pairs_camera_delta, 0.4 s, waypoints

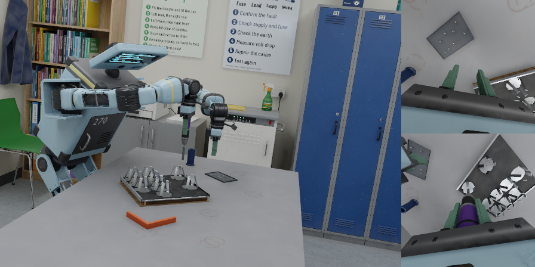R -67 -10 2010, -10 98 20, -21 17 -96, 33. L 66 91 2141, -10 98 19, -11 18 -98, 42. Base. Camera 649, 11 -97 -20

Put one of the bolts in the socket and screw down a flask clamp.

R: position x=+0 y=-1 z=+0 grip=-33 | L: position x=+6 y=+27 z=+57 rotation rx=+2.3 ry=-18.4 rz=-3.4 grip=-29
